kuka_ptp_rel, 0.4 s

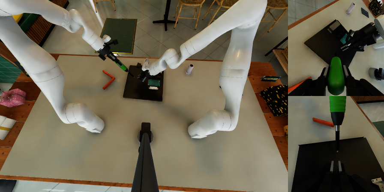R joints -1 49 -53 120 -64 -13 115, 412 59 95, 16 58 -80, 97 -22 4, 8. L joints -16 26 -11 106 -34 62 74, 446 206 203, -8 -58 -81, -73 -52 44, 31. Camera -98 3 805, 45 2 -89, 5 -100 0

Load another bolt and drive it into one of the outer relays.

R: PTP_REL {A1 5.53, A2 -6.05, A3 13.40, A4 -2.11, A5 -4.65, A6 15.54, A7 3.95}
R: GRIP(9.0)
L: GRIP(21.7)
